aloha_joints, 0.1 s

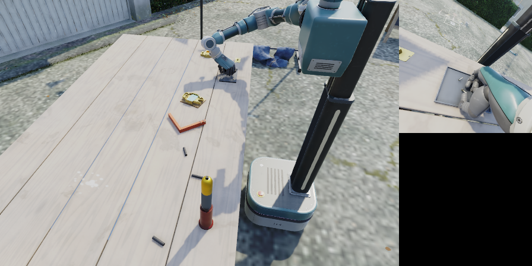R joints 55 53 -76 82 90 -106 -137, 409 -315 761, -3 -14 -99, -98 20 0, 6, tips 18 32 106, 18 62 108, 6 44 74, -10 40 66, -21 39 59. Torso joints 677. Base. Camera 310 1013 1538, 14 -71 -69, -98 -19 -1
[0.964, 0.918, -1.335, 1.424, 1.566, -1.847, -2.385, 0.06, 0.018, 0.032, 0.106, 0.018, 0.062, 0.108, 0.006, 0.044, 0.074, -0.010, 0.040, 0.066, -0.021, 0.039, 0.059, 0.677, 0.000, 0.000, 0.000]

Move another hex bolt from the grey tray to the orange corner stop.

[0.957, 0.910, -1.337, 1.410, 1.559, -1.838, -2.394, 0.06, 0.017, 0.032, 0.106, 0.018, 0.062, 0.108, 0.006, 0.044, 0.073, -0.010, 0.040, 0.066, -0.021, 0.039, 0.060, 0.677, 0.000, 0.000, 0.000]
